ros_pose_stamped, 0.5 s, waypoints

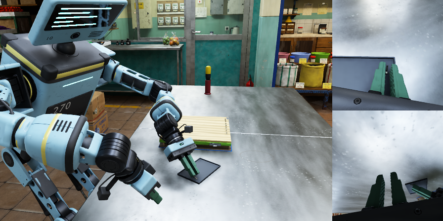R 650 -266 89, 22 48 -85, -91 41 0, 13. L 671 -14 25, 68 -35 -65, -46 -89 -1, 10. Base. Camera 958 -808 563, -42 84 -34, 90 43 -3
right_pose: {position: {x: 0.6499, y: -0.2660, z: 0.0887}, orientation: {x: -0.522, y: 0.808, z: 0.146, w: 0.231}}
right_gripper: {position: 0.0130}
left_pose: {position: {x: 0.6713, y: -0.0144, z: 0.0247}, orientation: {x: 0.881, y: -0.215, z: 0.409, w: 0.096}}
left_gripper: {position: 0.0100}
base: {forward: 0.0000, left: 0.0000, turn_left: 0.000}

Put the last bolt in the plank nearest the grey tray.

left_pose: {position: {x: 0.6702, y: -0.0145, z: 0.0169}, orientation: {x: 0.881, y: -0.217, z: 0.410, w: 0.098}}
base: {forward: 0.0002, left: 0.0000, turn_left: 0.000}
